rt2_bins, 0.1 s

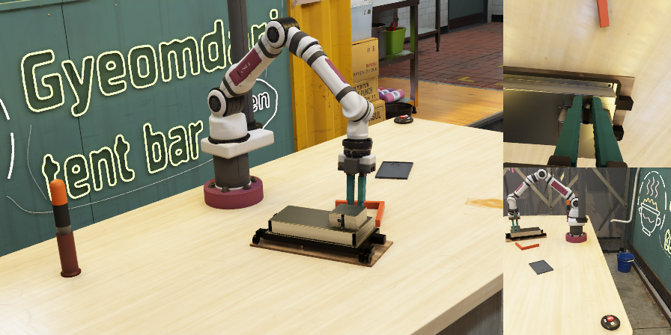R 463 -9 79, 4 -12 -99, 96 29 0, 13. Camera 1545 -1274 748, -72 63 -31, 67 74 -7

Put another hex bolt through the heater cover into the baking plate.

0 127 129 134 128 128 128 213
